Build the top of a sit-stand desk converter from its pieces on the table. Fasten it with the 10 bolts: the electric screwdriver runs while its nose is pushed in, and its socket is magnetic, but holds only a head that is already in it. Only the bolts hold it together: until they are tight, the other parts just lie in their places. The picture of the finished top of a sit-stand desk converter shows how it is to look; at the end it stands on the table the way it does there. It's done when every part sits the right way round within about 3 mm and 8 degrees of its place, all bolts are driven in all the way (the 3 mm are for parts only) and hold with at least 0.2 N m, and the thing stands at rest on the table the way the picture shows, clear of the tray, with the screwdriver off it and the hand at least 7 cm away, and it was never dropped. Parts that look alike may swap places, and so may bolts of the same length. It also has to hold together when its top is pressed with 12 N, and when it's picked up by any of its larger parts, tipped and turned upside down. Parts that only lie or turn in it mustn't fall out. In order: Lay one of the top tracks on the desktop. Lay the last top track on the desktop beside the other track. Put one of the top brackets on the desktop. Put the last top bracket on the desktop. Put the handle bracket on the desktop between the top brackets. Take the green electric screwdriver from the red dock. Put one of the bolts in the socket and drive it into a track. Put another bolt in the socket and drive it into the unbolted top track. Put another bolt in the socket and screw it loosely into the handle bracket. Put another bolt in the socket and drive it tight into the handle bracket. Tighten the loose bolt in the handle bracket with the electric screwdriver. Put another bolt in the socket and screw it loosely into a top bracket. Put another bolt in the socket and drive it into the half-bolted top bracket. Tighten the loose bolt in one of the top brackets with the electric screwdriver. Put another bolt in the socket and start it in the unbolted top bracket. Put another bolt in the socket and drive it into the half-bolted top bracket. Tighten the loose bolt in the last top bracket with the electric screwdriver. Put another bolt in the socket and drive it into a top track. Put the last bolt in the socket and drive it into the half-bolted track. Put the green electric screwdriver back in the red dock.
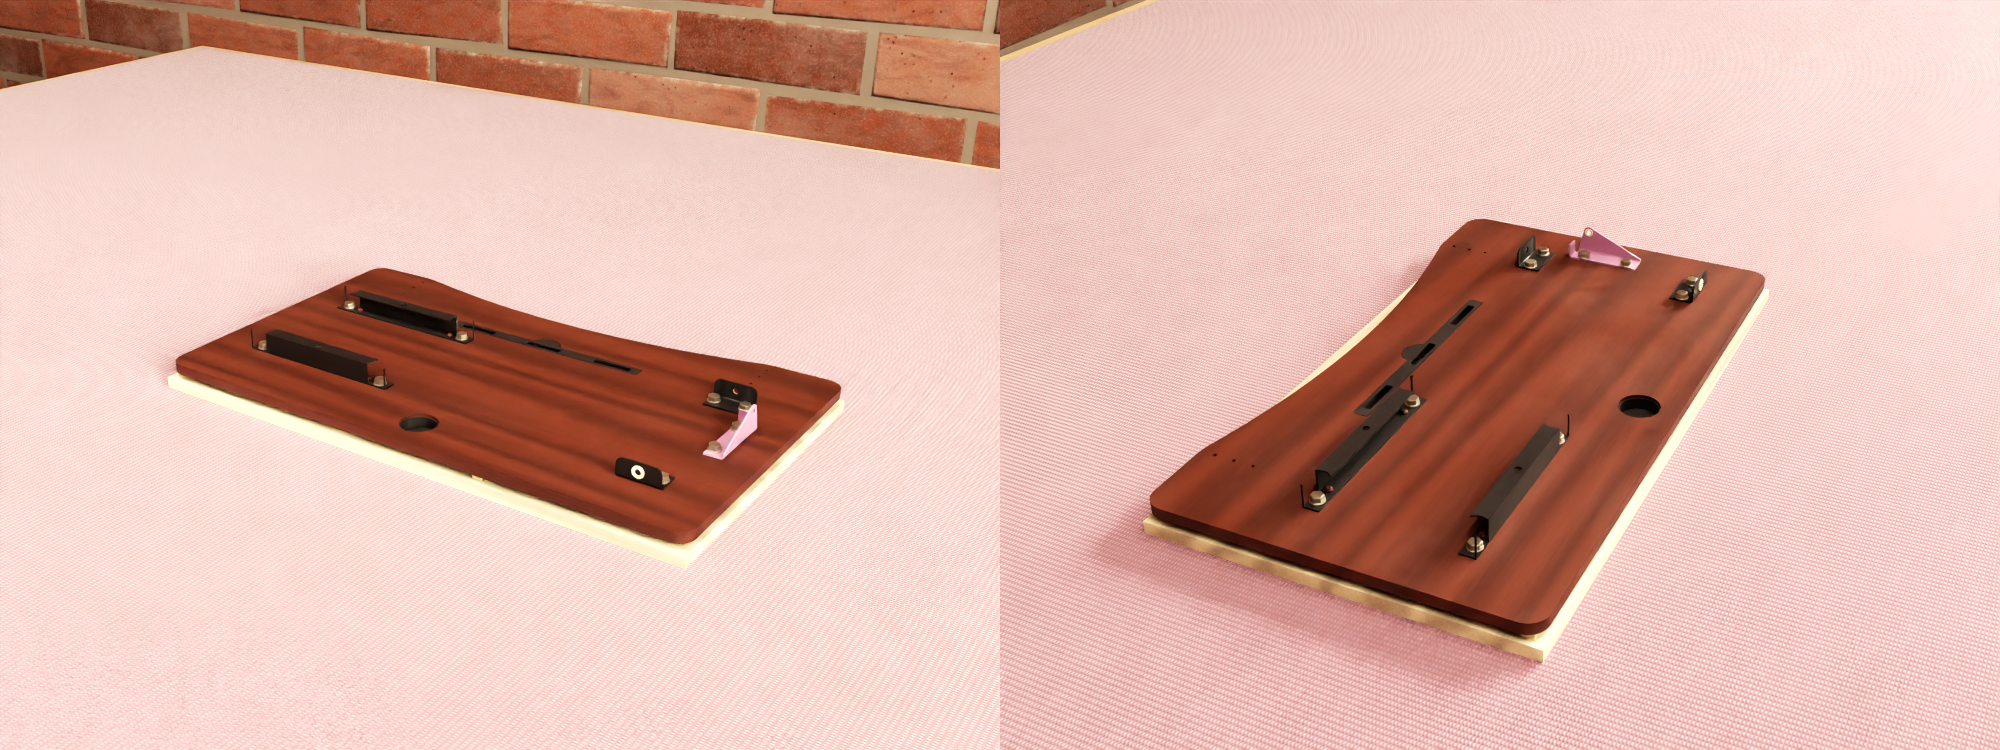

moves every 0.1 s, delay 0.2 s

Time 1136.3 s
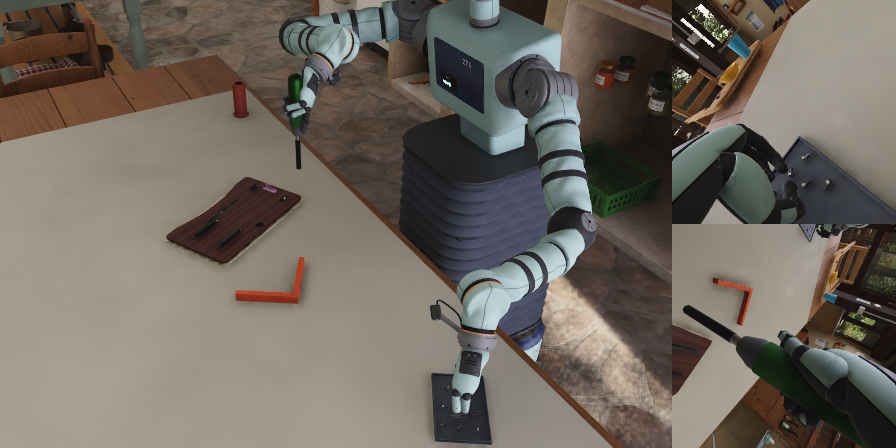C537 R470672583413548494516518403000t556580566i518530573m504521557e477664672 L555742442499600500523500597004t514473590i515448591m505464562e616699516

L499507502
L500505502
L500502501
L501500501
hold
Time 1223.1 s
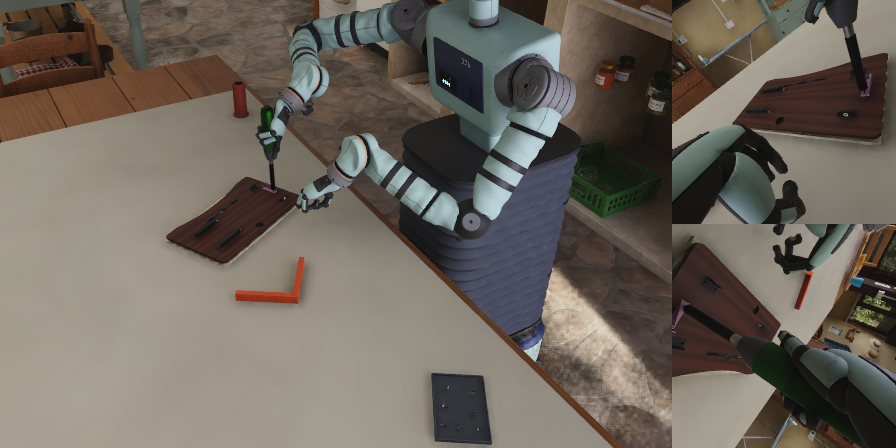C537 R451706614413549502508518402000t557580566i518530572m504521557e484679708 L488739585492598520593500537004t515473590i515448591m505464562e577721554

R502498500
R500498500
hold
R503498499
R503497500
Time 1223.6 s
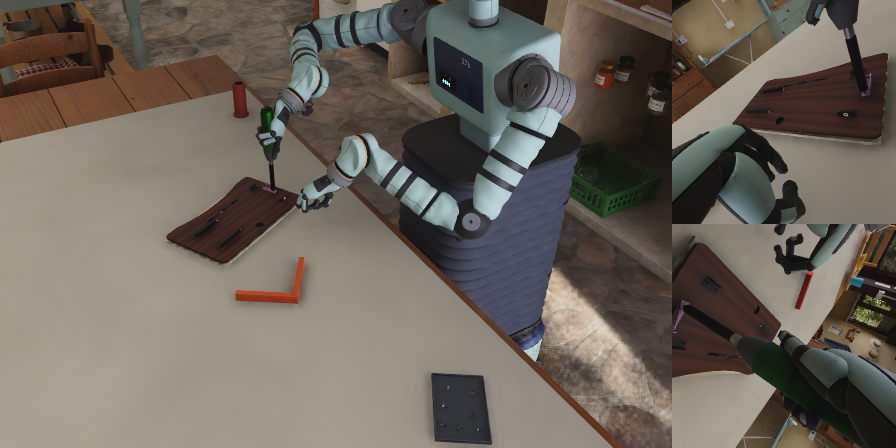C537 R451707614413549502508518402000t557580566i518530572m504521557e484679708 L488739585492598520593500537004t515473590i515448591m505464562e577721554

R501497501
R501497500
R501498498
R502498498
R503498500
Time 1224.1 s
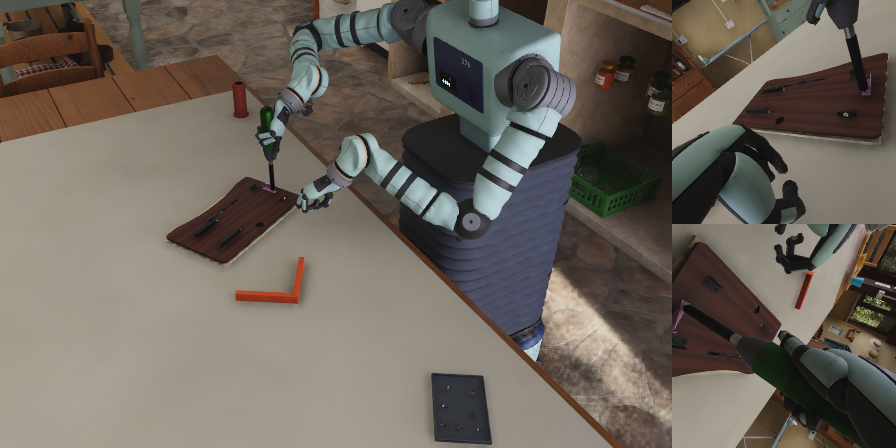C537 R451707614413549502508518402000t557580566i518530572m504521557e484679708 L488739585492598520593500537004t515473590i515448591m505464562e577721554

hold
R502498501
hold
hold
hold
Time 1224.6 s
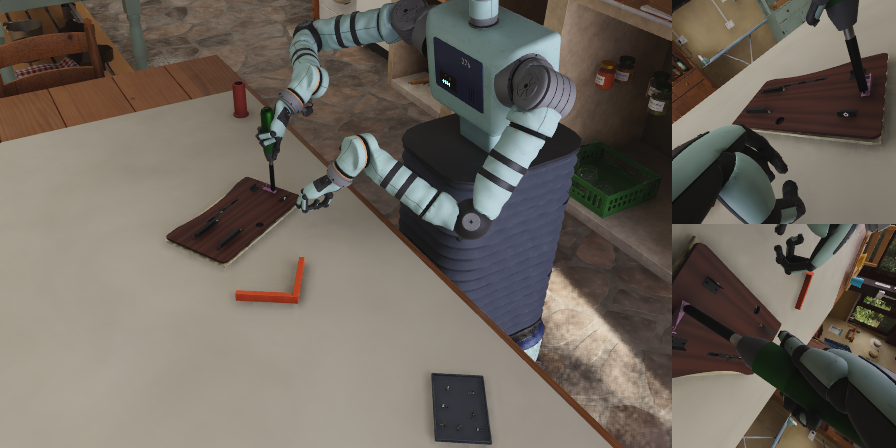C537 R451707614413549502508518402000t557580566i518530572m504521557e484679708 L488739585492598520593500537004t515473590i515448591m505464562e577721554

hold
hold
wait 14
R501498499
R501497498
R501497498
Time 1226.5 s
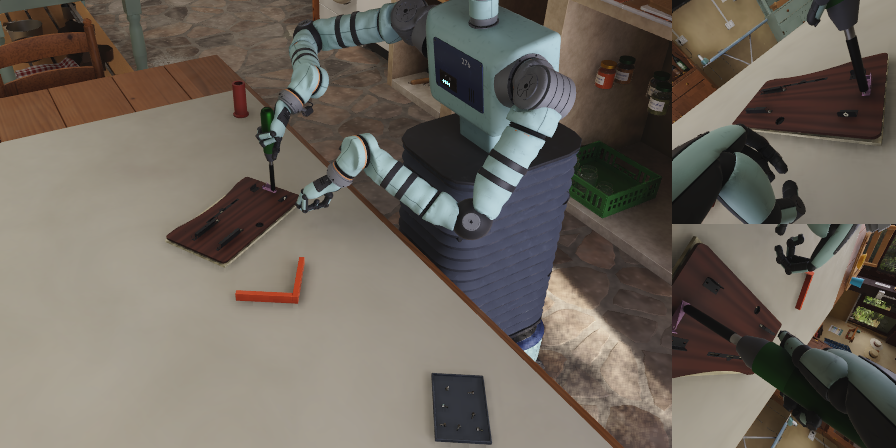C537 R451707614413549502508518402000t557580566i518530572m504521557e484679708 L488739585492598520593500537004t515473590i515448591m505464562e577721554

R501498499
R501499499
R501500500
hold
hold
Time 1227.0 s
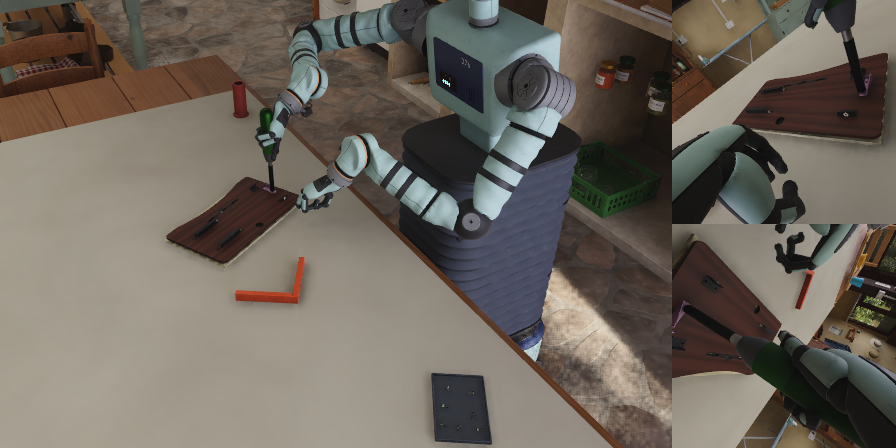C537 R450707613413549502508518402000t557580566i518530572m504521557e484679707 L488739585492598520593500537004t515473590i515448591m505464562e577721554

hold
hold
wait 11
R502498501
R503497502
R503498502
